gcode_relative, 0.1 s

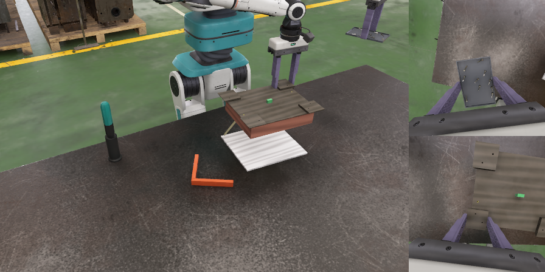R 461 30 197, 0 0 -100, -9 -100 0, 58. L 388 503 277, 0 0 -100, 40 -92 0, 96. Base. Camera 1351 -741 802, -72 37 -59, 46 89 0

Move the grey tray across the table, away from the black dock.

T1 G91 G1 X0.2 Y0.4 Z0.1 A0.0 B0.0 C0.0 S73.3
T2 G91 G1 X0.0 Y0.0 Z0.0 A0.0 B0.0 C0.0 S85.7
